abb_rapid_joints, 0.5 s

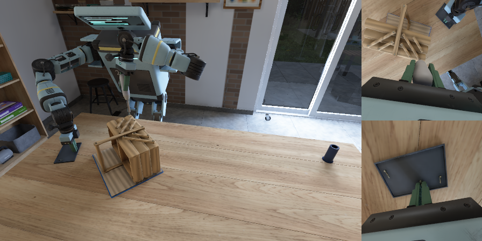R joints 111 24 -117 78 -87 62 -57, 554 -161 775, 0 0 -100, -93 -36 0, 4. L joints 117 38 -65 119 96 -101 41, 432 122 1105, 18 -16 -97, -65 -76 1, 33. Torso joints 427. Base. Camera 1211 565 1468, -82 -18 -54, -21 98 0
T_ROB_R: MoveAbsJ [111.1,23.9,-117.3,78.1,-87.0,61.6,-56.7], vmax, fine, tool0;
T_ROB_R: g_MoveTo 3.7;
T_ROB_L: MoveAbsJ [117.0,37.7,-65.4,118.6,95.5,-100.9,40.9], vmax, fine, tool0;
T_ROB_L: g_MoveTo 33.2;
Set_torso [427.1];
Set_base [0.0,0.0,0.0];

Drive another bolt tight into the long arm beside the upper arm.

T_ROB_R: MoveAbsJ [112.3,24.5,-116.9,79.5,-86.7,62.5,-56.2], vmax, fine, tool0;
T_ROB_R: g_MoveTo 0.7;
T_ROB_L: MoveAbsJ [117.0,37.7,-65.4,118.5,95.7,-101.0,41.0], vmax, fine, tool0;
T_ROB_L: g_MoveTo 0.2;
Set_base [0.0,0.1,0.0];
